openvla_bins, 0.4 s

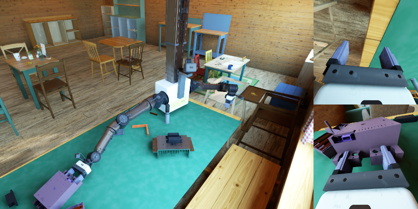R -507 443 1121, -52 56 -64, -85 -27 45, 72. L 690 -2 1787, 0 85 52, -64 40 -65, 82. Base. Camera 1024, 0 -85 -53

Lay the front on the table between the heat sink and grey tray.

140 134 119 129 126 127 167 128 128 128 128 128 128 223 128 128 128
